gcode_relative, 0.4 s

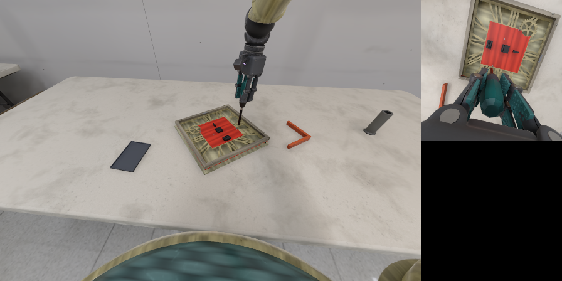R 701 -60 957, -4 5 -100, 83 55 -1, 27. Base. Head 6 44. Camera 132 9 1258, 71 8 -70, 11 -99 0

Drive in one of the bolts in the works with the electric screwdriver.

G91 G1 X1.0 Y1.6 Z-1.5 A0.0 B0.0 C0.0 S1.3
